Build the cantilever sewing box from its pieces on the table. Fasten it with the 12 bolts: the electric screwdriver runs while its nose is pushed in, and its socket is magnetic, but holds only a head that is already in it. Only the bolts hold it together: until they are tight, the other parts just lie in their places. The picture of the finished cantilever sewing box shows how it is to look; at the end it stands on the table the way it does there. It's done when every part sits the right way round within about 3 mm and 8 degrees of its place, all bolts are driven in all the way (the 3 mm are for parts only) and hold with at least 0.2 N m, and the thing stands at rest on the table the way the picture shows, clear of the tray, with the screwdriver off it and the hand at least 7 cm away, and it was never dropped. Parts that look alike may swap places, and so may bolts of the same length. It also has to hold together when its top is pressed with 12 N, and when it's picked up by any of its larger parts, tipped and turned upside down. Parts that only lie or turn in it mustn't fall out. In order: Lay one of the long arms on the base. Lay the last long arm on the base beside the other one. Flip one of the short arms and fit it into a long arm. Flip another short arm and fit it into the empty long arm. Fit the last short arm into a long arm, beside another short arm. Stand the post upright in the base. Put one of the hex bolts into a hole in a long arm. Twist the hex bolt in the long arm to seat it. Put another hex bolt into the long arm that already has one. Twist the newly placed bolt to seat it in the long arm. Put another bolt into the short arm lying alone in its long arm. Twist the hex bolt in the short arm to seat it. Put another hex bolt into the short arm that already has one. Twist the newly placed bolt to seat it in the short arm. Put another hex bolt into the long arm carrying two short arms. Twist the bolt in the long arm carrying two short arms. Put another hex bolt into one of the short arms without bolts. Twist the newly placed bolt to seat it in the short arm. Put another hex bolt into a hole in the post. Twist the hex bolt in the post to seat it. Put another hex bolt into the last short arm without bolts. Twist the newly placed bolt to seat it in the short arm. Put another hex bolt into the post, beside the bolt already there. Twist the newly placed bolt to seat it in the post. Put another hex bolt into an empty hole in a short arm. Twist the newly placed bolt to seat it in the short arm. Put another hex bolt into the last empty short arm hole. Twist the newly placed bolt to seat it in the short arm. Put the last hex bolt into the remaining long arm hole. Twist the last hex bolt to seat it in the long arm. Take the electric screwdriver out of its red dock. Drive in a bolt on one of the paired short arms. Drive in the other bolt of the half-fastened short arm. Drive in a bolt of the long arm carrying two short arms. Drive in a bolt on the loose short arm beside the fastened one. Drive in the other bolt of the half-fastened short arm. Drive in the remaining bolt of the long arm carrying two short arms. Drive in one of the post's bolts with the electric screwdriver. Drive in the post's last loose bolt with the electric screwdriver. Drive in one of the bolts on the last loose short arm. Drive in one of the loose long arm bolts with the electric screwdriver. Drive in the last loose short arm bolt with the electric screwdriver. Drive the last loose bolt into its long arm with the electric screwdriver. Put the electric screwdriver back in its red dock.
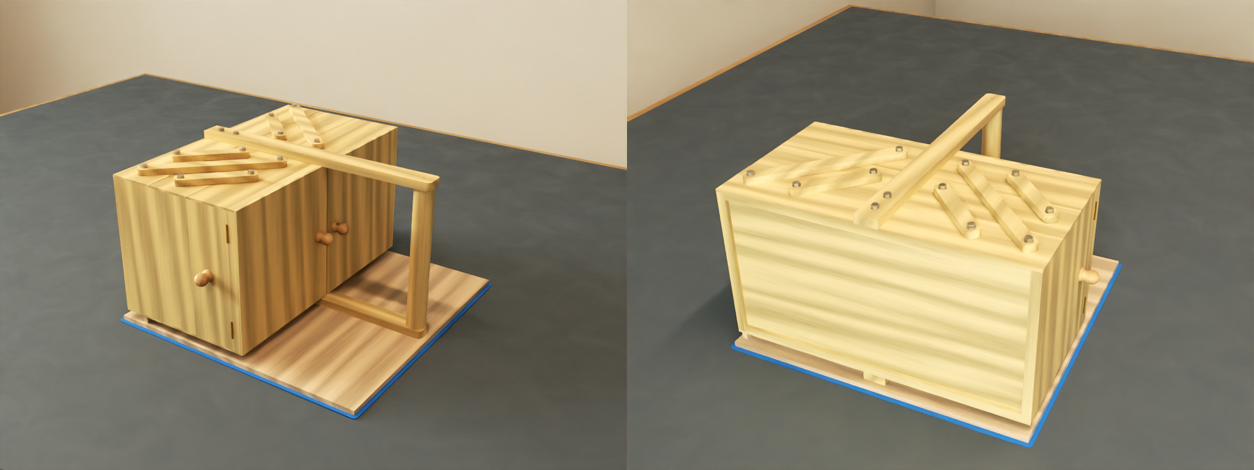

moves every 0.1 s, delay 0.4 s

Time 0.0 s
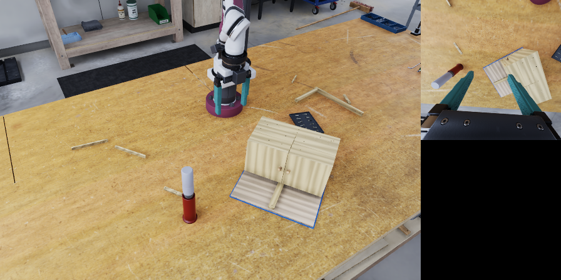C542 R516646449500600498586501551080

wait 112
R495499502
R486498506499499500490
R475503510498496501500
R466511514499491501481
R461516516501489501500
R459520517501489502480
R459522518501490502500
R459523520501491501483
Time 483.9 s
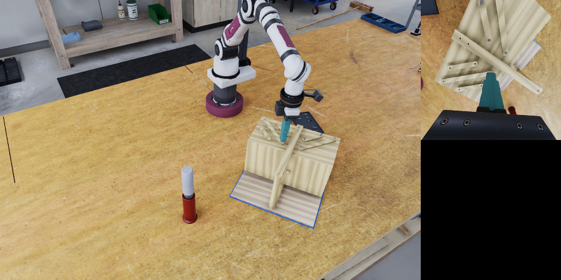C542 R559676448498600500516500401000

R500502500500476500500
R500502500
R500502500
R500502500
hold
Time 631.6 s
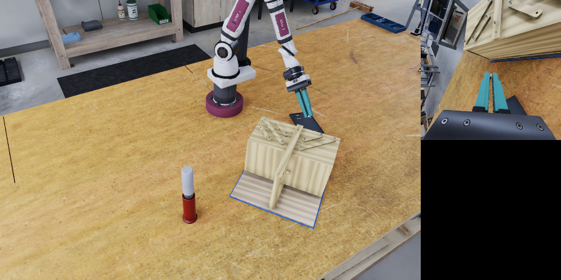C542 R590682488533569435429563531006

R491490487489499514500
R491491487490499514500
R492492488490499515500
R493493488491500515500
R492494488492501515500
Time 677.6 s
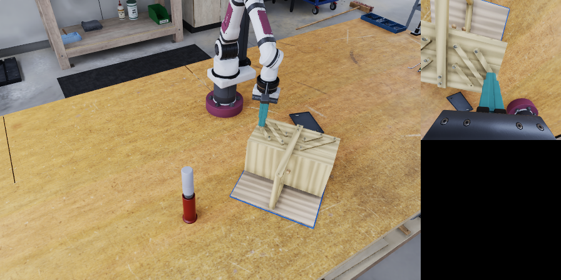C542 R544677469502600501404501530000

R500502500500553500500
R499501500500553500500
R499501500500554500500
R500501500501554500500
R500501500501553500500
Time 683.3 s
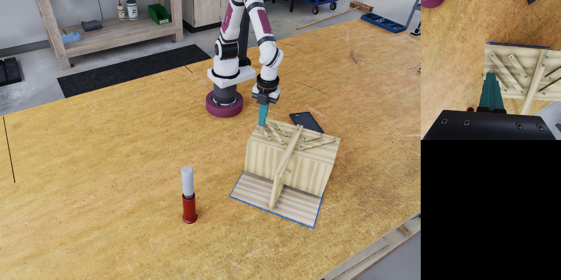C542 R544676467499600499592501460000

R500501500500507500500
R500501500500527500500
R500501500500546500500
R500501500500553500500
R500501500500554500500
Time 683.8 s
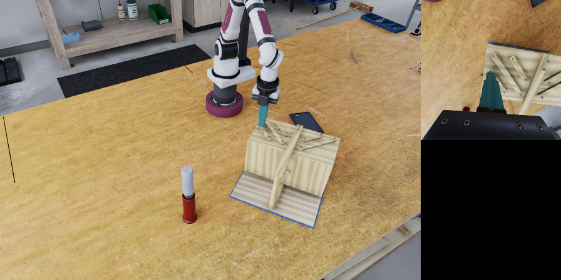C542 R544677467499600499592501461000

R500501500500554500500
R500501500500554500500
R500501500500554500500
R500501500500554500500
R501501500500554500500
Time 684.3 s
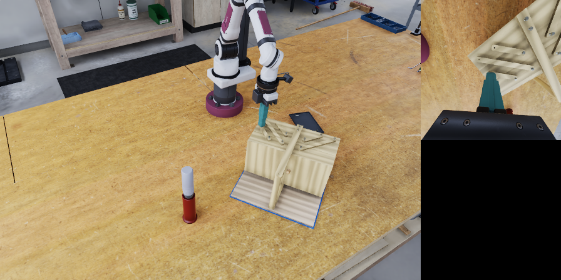C542 R544677467498600501530501405000

R501501500499554500500
R500501500499554500500
R500501500500547499500
R500501500500527499500
hold
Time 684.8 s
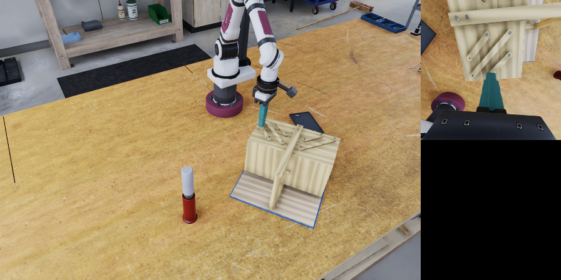C542 R544677468499600502435501424000

hold
hold
hold
hold
hold
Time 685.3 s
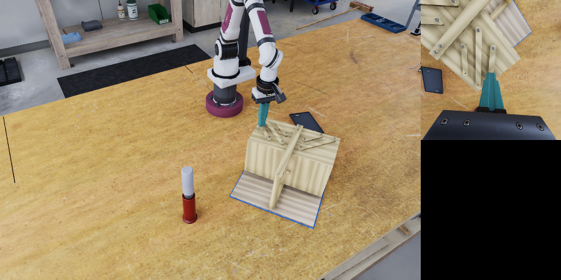C542 R544677468501600502405501469000

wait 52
R501500500
R503492501498499500500
R508483502497496500500
R517482503496490500500
R526486505496486500514
R530489506497483500507
R531492508498482501500
R531496509498482501500
R531499510499481501506
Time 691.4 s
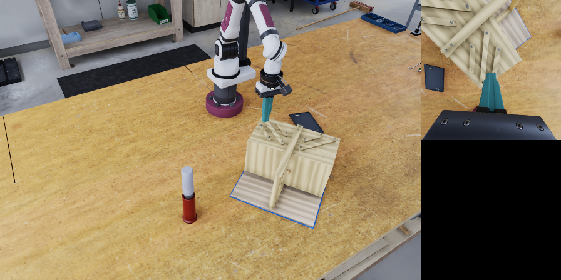C542 R548671469501600497408500462000

R532500512499481501500
R532501514499482501500
R532503515500482502500
R531504516500481502500
R531506518500481502500
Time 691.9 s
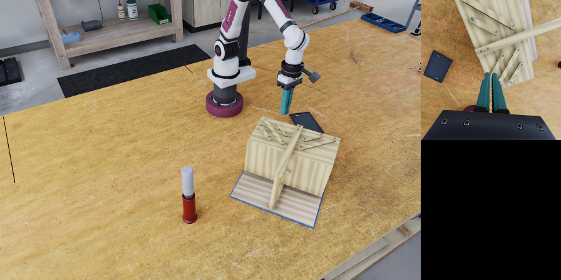C542 R564668474500600493426495433004

R530509519501482502500
R529511520501482503500
R528512522501482503500
R528514523502482504500
R526517523502482504500
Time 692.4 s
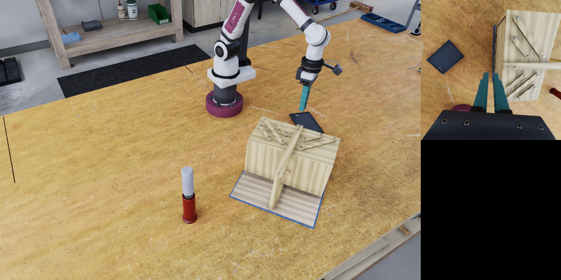C542 R582669482497600491454491412010

R525521524502482505500
R524525525502482505500
R522531524502483506500
R520536522503484507500
R517543521504486508500
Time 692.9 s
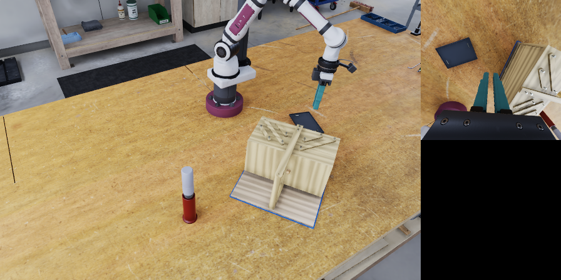C542 R597677494492599491487490401010

R513548518504489508500
R509547512503493506500
R505543507502496505500
R503533504502498503500
R501523501501500501500
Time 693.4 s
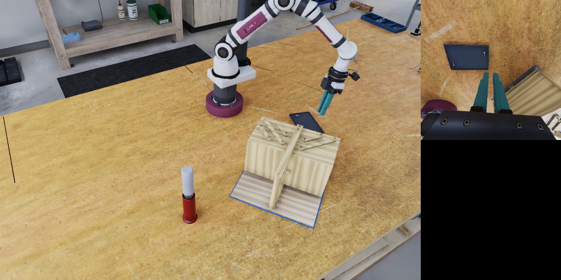C542 R608692505482598491516494402010

R500513500
R500504500500500500500
R500500500
hold
hold
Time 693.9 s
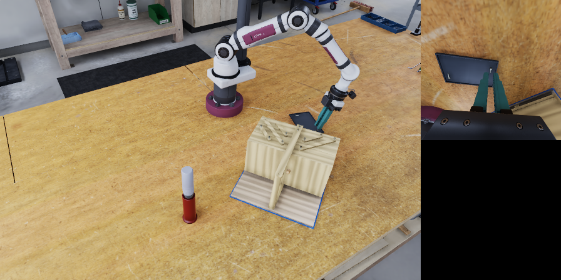C542 R611715510472596493526501403010

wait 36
R500502500
R498505500
R498506501
R499504502
R499503503
R498503504
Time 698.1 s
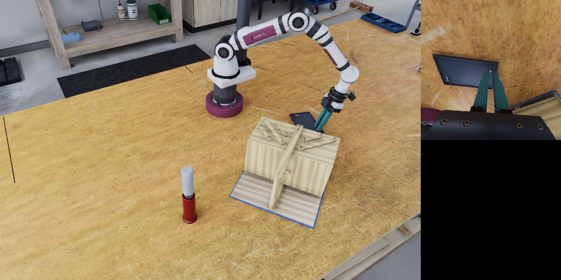C542 R611716510472596493526501403010

R498502504
R499501505
R499499504500499500500
R500497501500498500500
R501497499501495500500
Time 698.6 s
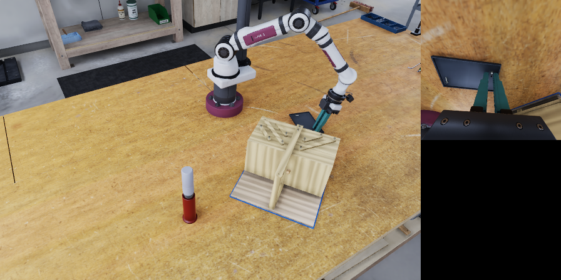C542 R610718512472596493526501403010

R501498499501491500500
R501498500500487500500
R501498501500486500500
R502498500500487500500
R501499500500490500500
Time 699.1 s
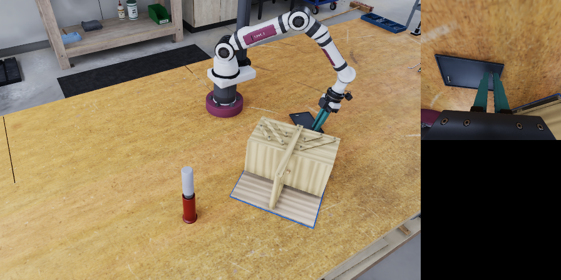C542 R610718513472596492530501405010

R501499500500494500500
hold
R500500500500500500518
hold
hold
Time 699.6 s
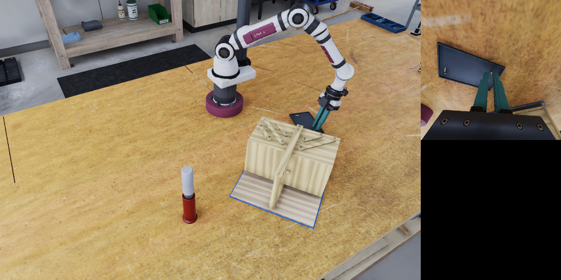C542 R611717513475596486551501414010

hold
hold
hold
hold
hold
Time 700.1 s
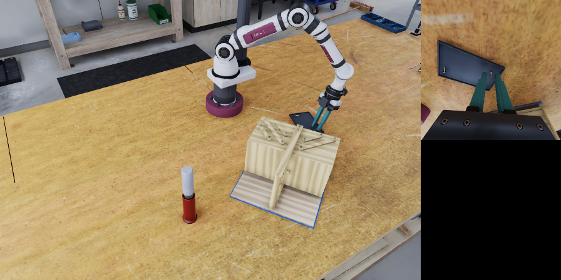C542 R611717513475596486553501415025

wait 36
R500500500500500500485
hold
hold
hold
R500500500500499500500
R500501500500497500500
R500502500500496500500
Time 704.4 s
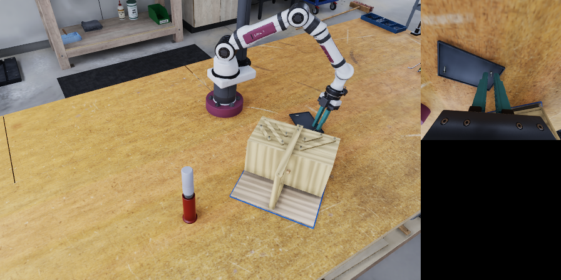C542 R611717513475596486553501415013

R500503500500496500500
R500504500500497500500
R500505500
R500505500
hold
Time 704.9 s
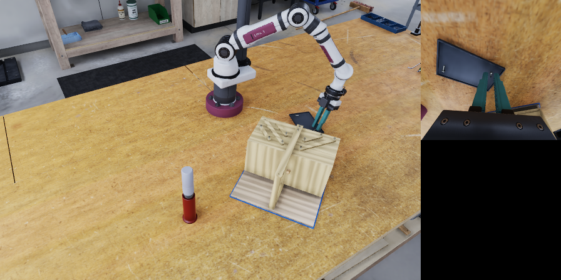C542 R611717513476596485556501417013

hold
R500501500500500500487
hold
hold
hold
hold
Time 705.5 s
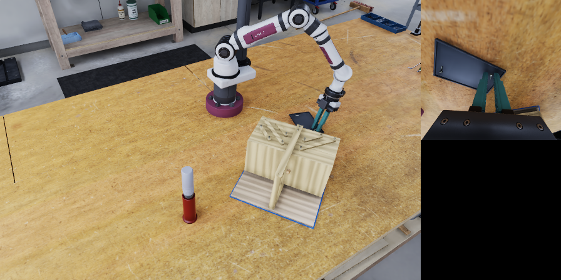C542 R611719513476596484558501418013

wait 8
R499495499
R498485499500500499500
R495476493503502498500
R489470485508505497500
R483468478514507494500
R479468474518508492500
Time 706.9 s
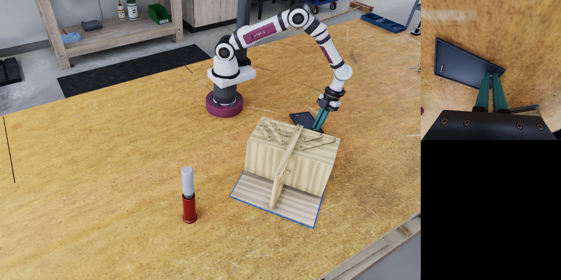C542 R611718513476596484558501418006

R476469472519508489500
R474470472519507486500
R473472473517508484500
R473474475515508482500
R473475477512509480500
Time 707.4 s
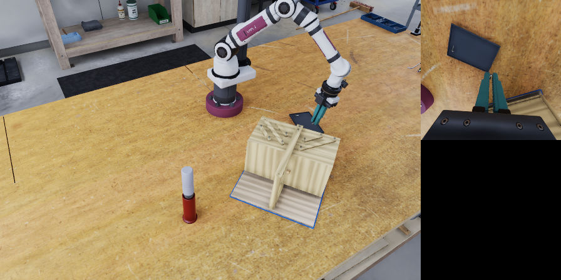C542 R603701502488599509550514414006

R473476478509510479500
R473478480507510478500
R473480482505510478500
R473482483502512478500
R473484485500513478500
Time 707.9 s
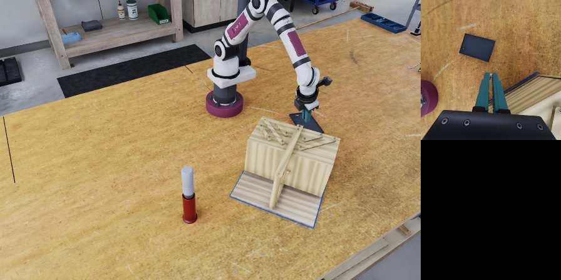C542 R588686488526590535542521412006

R474485487499514479500
R476487488497515480500
R477490490496515482500
R478492492496516484500
R481497494497514487500
